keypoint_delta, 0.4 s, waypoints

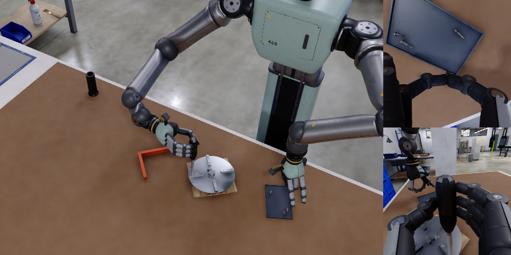R 29 1279 1107, 82 3 -58, -58 -3 -82, 23, tips 0 -21 145, 23 20 146, 0 19 146, -23 19 147. L 396 1427 1047, 2 100 -4, -32 5 95, 0, tips 0 8 129, 23 -88 141, 0 -6 131, -23 -85 142. Base. Camera 1477, 2 73 68, 100 -2 0

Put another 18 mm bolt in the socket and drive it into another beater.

R525475506490502486508496511t500526489i500485495m500486495r500485494 L491464488497500499506500503t500496497i500495496m500504499r500500500 B500500500
